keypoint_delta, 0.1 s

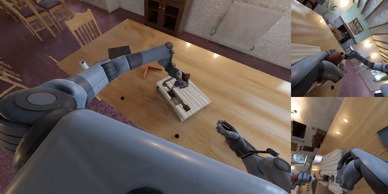R 378 527 123, -75 -1 66, 54 56 62, 0, tips 18 39 107, 24 50 109, 6 43 72, -13 41 64. L 190 435 278, -13 3 -99, -95 -28 11, 0, tips 38 -59 105, 24 -37 70, 6 -36 69, -13 -33 63. Base. Head 21 62. Camera 647, 0 88 47, 100 0 0

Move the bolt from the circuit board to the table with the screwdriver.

R500500500t500500500i500500500m500500499r500500500 L500500500499501499499501499t499497498i497492487m503489490r503489490 B500500500
